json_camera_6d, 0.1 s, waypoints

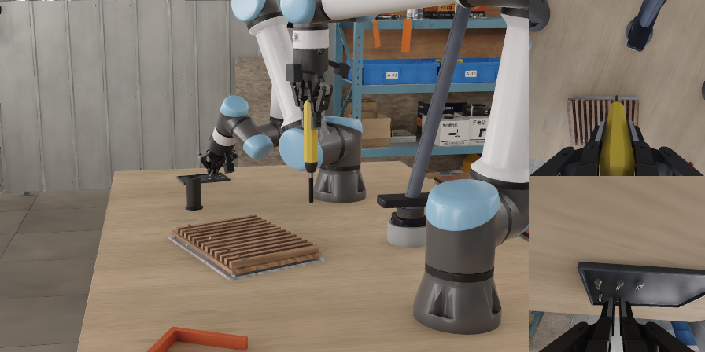R -160 -22 2333, -27 63 72, -90 11 -43, 6. L 102 -127 1610, 3 97 24, 50 19 -85, 29. Camera 539, 0 -97 -23
{"right": {"position": [-0.160, -0.022, 2.333], "rotation": [0.349, 0.766, -0.540, -0.897, 0.107, -0.428], "gripper": 0.006}, "left": {"position": [0.102, -0.127, 1.610], "rotation": [0.868, -0.138, 0.476, 0.495, 0.193, -0.847], "gripper": 0.029}}

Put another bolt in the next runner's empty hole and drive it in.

{"right": {"position": [-0.159, -0.031, 2.328], "rotation": [0.351, 0.760, -0.547, -0.897, 0.105, -0.430], "gripper": 0.006}, "left": {"position": [0.102, -0.128, 1.610], "rotation": [0.869, -0.137, 0.476, 0.495, 0.194, -0.847], "gripper": 0.019}}
